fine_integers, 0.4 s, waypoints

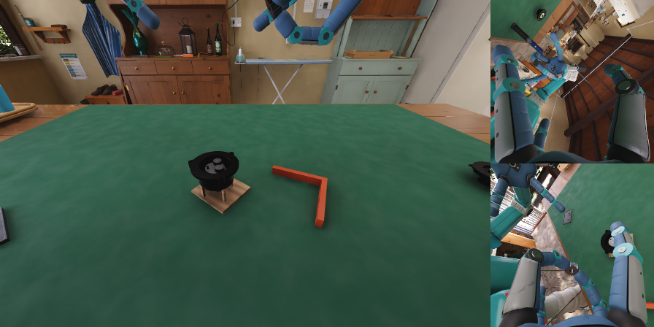R 379 -40 309, 0 82 -57, -6 -57 -82, 13, tips 0 -14 110, 75 0 122, 0 13 110, -75 0 122. L 420 73 400, -1 -100 0, 100 -1 0, 117, tips 0 66 123, 95 0 110, 0 -65 123, -96 0 108. Base. Head -3 35. Camera 165 -5 286, 82 -5 -58, -6 -100 0
37946,-4007,30939,-21788,683,313,1337,0,-1372,11025,7519,0,12220,0,1305,11032,-7526,0,12190,42004,7342,40004,12143,12065,-12173,11739,0,6576,12316,9509,0,10962,0,-6502,12339,-9625,0,10812,0,0,0,-584,6120

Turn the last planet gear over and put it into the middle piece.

39799,-1871,35212,-19032,309,241,50,0,-490,10424,7511,0,12226,0,13,10179,-7613,0,12139,41921,7137,40015,12141,12061,-12177,8938,0,5363,12323,9649,0,10827,0,-4705,12334,-9630,0,10806,2,0,-1,-570,6121
